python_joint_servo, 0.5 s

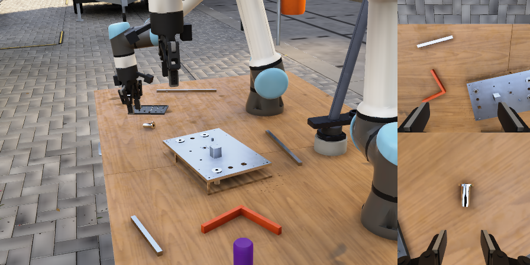R joints -15 15 113 122 88 20, 573 -405 842, -9 6 -99, 57 82 0, 46. L joints 12 3 88 91 90 12, 532 179 1101, 0 0 -100, 0 -100 0, 85. Camera 708 1236 1393, -21 -90 -38, -97 24 -4
right.servo_j([-0.253, 0.266, 1.968, 2.123, 1.532, 0.347])
right.gripper.move(0.046)
left.servo_j([0.218, 0.050, 1.539, 1.588, 1.571, 0.218])
left.gripper.move(0.085)

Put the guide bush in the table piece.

right.servo_j([-0.108, 0.130, 2.320, 2.648, 1.688, 0.510])
